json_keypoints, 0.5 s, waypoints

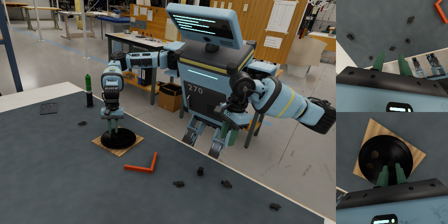R 501 -288 832, 7 11 -99, 75 -66 -2, 21. L 448 290 1046, 0 1 -100, -50 -86 0, 36. Base. Camera 1098 475 1466, -72 -51 -47, -61 78 10
{"right": {"points": [492.1, -300.5, 950.8, 485.7, -274.1, 832.1, 516.2, -301.3, 831.5]}, "left": {"points": [448.2, 288.8, 1166.4, 433.7, 265.3, 1046.3, 462.1, 314.0, 1046.5]}, "base": [0.0, 0.0, 0.000]}

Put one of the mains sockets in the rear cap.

{"right": {"points": [489.1, -304.4, 949.2, 490.4, -285.1, 830.4, 505.4, -298.4, 830.1]}, "base": [0.0, -0.1, 0.000]}
